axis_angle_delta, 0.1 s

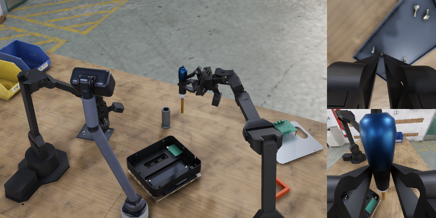R 409 -12 345, -8 94 -33, 100 9 0, 29. L 324 344 18, 0 0 -100, 64 77 0, 8. Camera -810 -521 1282, 70 34 -63, 42 -91 -2

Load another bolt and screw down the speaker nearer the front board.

right position: 0.0 0.0 0.0; gripper: 2.4
left position: 0.0 -0.1 -0.3; rotation: 0.00 0.00 -1.00 0.2
